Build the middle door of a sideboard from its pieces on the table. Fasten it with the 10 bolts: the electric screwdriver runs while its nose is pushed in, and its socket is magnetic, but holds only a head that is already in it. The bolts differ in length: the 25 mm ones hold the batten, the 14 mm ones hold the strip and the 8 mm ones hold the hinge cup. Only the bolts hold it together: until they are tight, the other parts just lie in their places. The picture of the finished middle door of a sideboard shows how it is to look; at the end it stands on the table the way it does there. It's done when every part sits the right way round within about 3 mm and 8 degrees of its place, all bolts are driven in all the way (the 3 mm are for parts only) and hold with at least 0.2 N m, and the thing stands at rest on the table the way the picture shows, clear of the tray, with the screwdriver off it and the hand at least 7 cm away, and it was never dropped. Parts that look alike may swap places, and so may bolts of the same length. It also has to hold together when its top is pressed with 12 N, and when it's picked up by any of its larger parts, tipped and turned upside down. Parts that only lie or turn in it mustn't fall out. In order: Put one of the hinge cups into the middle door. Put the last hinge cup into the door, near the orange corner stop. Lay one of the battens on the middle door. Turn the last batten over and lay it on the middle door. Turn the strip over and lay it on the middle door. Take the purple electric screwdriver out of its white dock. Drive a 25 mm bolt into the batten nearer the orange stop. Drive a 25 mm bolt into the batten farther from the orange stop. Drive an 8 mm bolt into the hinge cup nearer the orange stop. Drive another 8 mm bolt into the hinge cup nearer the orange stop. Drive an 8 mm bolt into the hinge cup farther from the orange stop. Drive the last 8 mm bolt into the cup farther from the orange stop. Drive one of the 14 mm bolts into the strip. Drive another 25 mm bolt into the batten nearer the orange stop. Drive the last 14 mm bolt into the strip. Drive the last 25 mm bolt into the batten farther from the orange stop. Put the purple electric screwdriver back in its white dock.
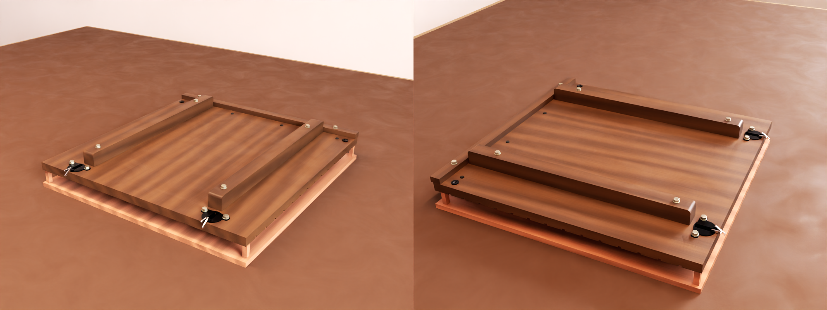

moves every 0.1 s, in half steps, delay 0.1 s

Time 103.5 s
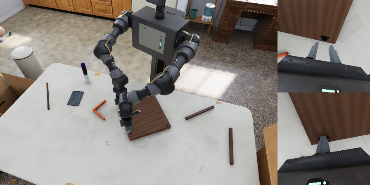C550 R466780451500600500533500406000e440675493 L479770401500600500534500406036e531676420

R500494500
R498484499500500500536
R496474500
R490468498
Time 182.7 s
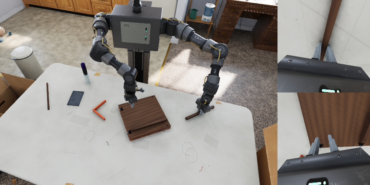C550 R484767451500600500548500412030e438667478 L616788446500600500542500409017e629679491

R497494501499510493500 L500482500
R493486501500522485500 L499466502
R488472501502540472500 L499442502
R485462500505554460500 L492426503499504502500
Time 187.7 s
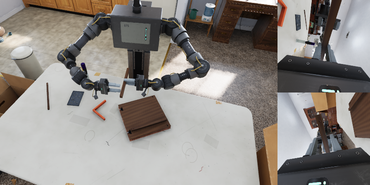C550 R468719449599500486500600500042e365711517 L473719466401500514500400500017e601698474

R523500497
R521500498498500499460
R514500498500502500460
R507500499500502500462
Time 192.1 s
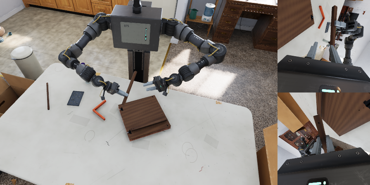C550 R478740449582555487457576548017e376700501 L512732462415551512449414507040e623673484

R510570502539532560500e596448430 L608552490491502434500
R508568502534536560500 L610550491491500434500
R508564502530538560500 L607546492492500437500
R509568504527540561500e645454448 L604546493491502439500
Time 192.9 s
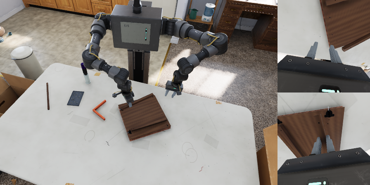C550 R482768450510599499461505592017e424682479 L555751459484599503402484514040e615654479

R499516502502508510500e533498500 L529510498498500479500e485510489
hold
R500500500
hold
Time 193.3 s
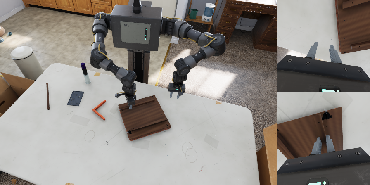C550 R482771450500600500468500595017e434680479 L563754458500600501401500514040e612654477

hold
hold
hold
hold
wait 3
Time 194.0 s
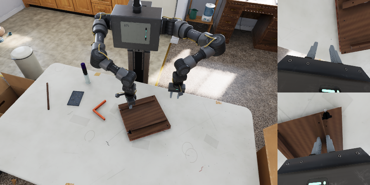C550 R482772450500600500468500595017e434680479 L563754458500600501401500514040e612654477

R503500503
R506500507
R509502513e507488499
R514504522
R518506524
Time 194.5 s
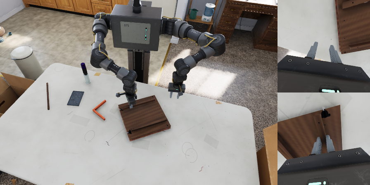C550 R484772452500600500468500595017e435679479 L563754458500600501401500514040e612654477

R516512523
R512518517 L500500500
R505522509
R501522503
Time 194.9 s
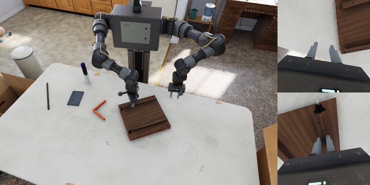C550 R487775456500600500468500595017e436681479 L563754458500600501401500514040e612654477

R500518500
R500514500
R500510500
R498508499
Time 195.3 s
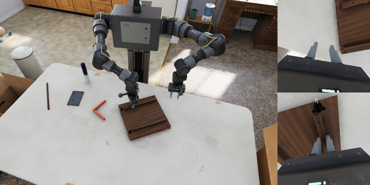C550 R487779456500600500468500595017e437684479 L563754458500600501401500514040e612654477

R499508502
R499510502
hold
hold
R499510502
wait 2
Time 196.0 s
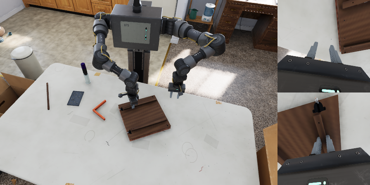C550 R487779456500600500468500595017e437684479 L563754458500600501401500514040e612654477

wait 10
R499508502
R499504502
R499502502502500501514
R499500502502500501513
R499498502
hold
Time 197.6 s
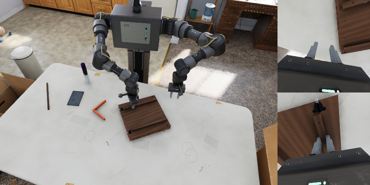C550 R487779456500600501468499595023e437684479 L563754458500600501401500514040e612654477

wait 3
R500500500
hold
R500490500
R498478499e495478496
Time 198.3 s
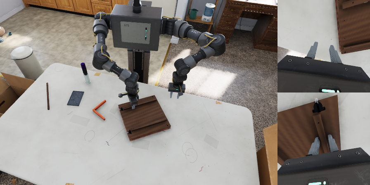C550 R487779456500600501468499595030e437684479 L563754458500600501401500514040e612654477

R495462498
R489452499e485458495
R488454497e486450496
R490466498 Le498498499
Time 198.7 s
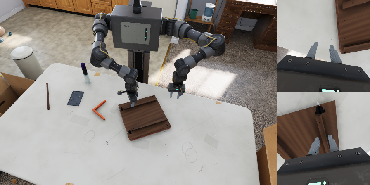C550 R485770456500600500468500595030e435678478 L563754458500600501401500514040e612654477

R494480499
hold
R497502501500500500500
R500500500
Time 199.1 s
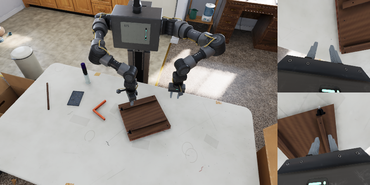C550 R484767455500600501468499595030e434672478 L563754458500600501401500514040e611654477

hold
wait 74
R504500502
R513502506
R526502510
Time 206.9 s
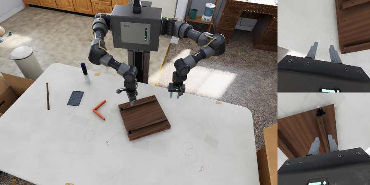C550 R484767455500600500468500595030e434672478 L563754458500600501401500514040e612654477

R541504512
R556504517
R567506522
R572506524
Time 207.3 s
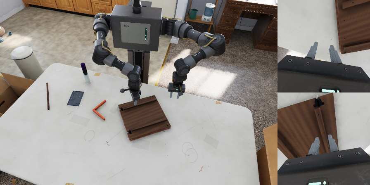C550 R492768458500600500468500595030e441673479 L563754458500600501401500514040e611654477

R579506525
R579506525
R575506523
R566504519498500499500e551560523
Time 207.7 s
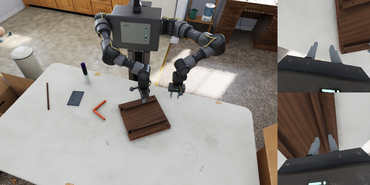C550 R508769463500600501468499595030e456676482 L563754458500600501401500514040e611654477

R540504514e525586522
R509506509
R497502501500500500500
hold
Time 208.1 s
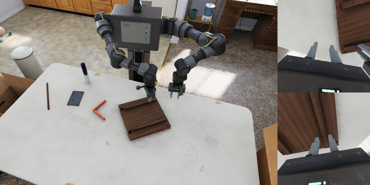C550 R517770466500600500468500595030e463687486 L563754458500600501401500514040e611653477

hold
hold
hold
hold
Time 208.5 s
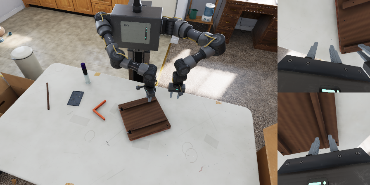C550 R517770466500600500468500595030e463687486 L563754458500600501401500514040e611654477

hold
hold
hold
hold
hold
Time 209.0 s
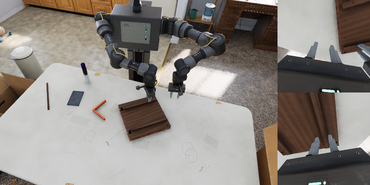C550 R517770466500600500468500595030e463687486 L563754458500600501401500514040e611654477

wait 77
R498502499501500498500
R498506499502500495500
R496510500504500491500
R496512500504500486500e461510489
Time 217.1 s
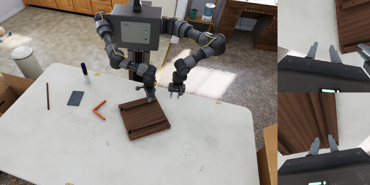C550 R517771466503600501468500595030e462688485 L563754458500600501401500514040e611654477

R494514499505500485500
R494514499506500483500e455510488
R498514499505500485500
R498516499e480504495
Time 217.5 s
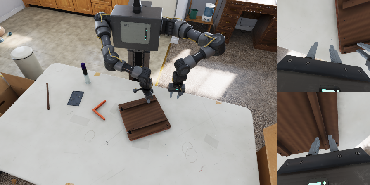C550 R516774466514599505468500595030e453690483 L563754458500600501401500514040e611654477

R500516500502500496500
R500514500
R500514500
R497512501
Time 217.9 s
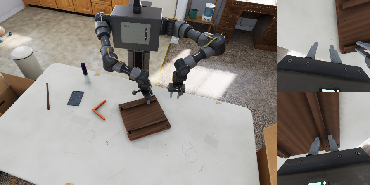C550 R516777466516598506468500595030e451692483 L563754458500600501401500514040e612654477

R497508501
hold
hold
R500500500500500500497
hold
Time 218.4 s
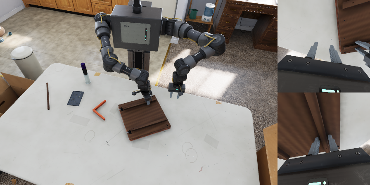C550 R516778466516598506468500595030e451693483 L563754458500600501401500514040e612654477

hold
R500500500500500500497
hold
R499500502500500500497
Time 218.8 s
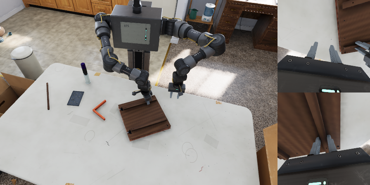C550 R516778466516598506468500595024e451693483 L563754458500600501401500514040e612654477

hold
R500500500500500500497
hold
R500498500500500500497
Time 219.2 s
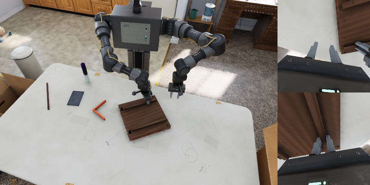C550 R516779466516598506468500595018e451693483 L563754458500600501401500514040e612654477

hold
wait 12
R500502500
hold
R499502502
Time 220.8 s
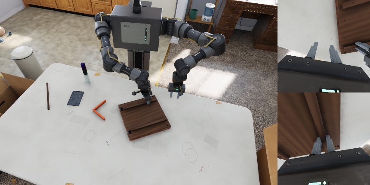C550 R516779466516598506468500595017e451693483 L563754458500600501401500514040e612654477

R499502502
R499504502
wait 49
R500502500
hold
R500500500
R500498500500500500513
hold
R499498502
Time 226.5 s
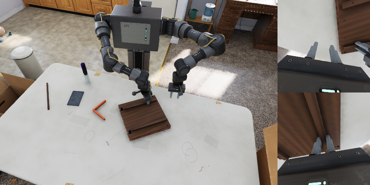C550 R516779466516598506468500595017e451693483 L563754458500600501401500514040e612654477

hold
hold
R500500500
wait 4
R500494500
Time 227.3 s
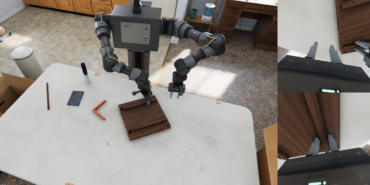C550 R516778466516598506468500595030e451693483 L563754458500600501401500514040e612654477

R498484499
R490472498499500502500
R475466493498500504500e484468491
R458464485497500507500e477452487
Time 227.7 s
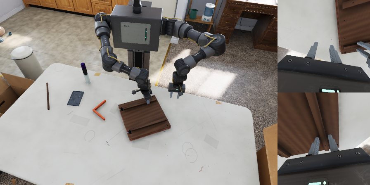C550 R515774466516599505468500595030e450691483 L563754458500600501401500514040e612654477

R438468481497500512500e474440484
R427472477495500515500e472440485
R424472474495500515500e470440488
R431472477496500514500e475446493
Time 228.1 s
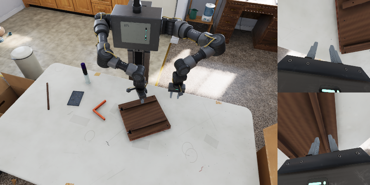C550 R502768461507600502467500595030e444680480 L563754458500600501401500514040e611654477

R444476483497500512500
R463484490498500508500
hold
R495498498
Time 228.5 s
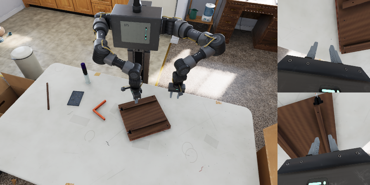C550 R492764458500600500468500595030e440672478 L563754458500600501401500514040e611654477

hold
hold
hold
hold
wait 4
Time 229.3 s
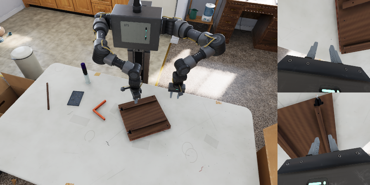C550 R492764458500600500468500595030e439672478 L563754458500600501401500514040e611654477

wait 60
R497500501500502500484
R486500502500508500500e487492499
R468500507500518500500e470484497
R444500516500530500500
R426502523500540500500e421498499
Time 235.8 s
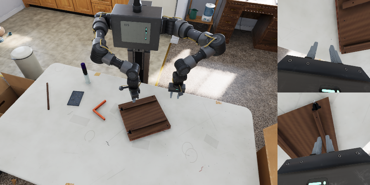C550 R487764459500600500476500597014e437670478 L563754458500600501401500514040e611653477

R414504524500546500500
R410504525500550500500
R405502525500552500500e406498512
R402504528502554501500e411484516
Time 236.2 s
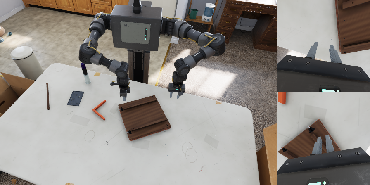C550 R469765464500600500510500599014e419671479 L563754458500600501401500514040e611654477

R399504529502554501500 Le502504501
R399504529499556502500e405500529
R397502528499556502500
R400500527500554500500
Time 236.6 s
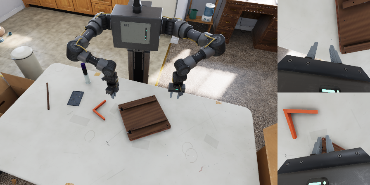C550 R448765469499600500549501587014e399670483 L563754458500600501401500514040e612654477

R403506528500552500500
R408504528500550500500e419500547
R406504527500552500500
R403504528500554500500
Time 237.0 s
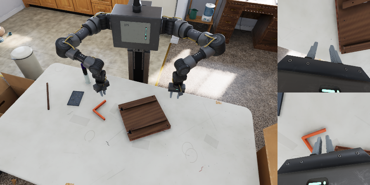C550 R428766475499600500578501563014e380670493 L563754458500600501401500514040e612654477

R400504531499554502500
R400502531499554502500
R398502530500556500500
R399502529500554500500e435496576
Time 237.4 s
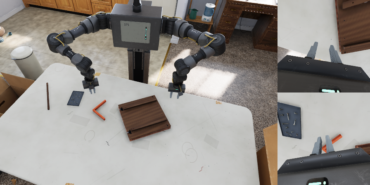C550 R407767481499600500596501527014e363671506 L563754458500600501401500514040e611654477

R398504526499556502500
R402504526499554502500
R404502527497552501500
R405502529498550499500
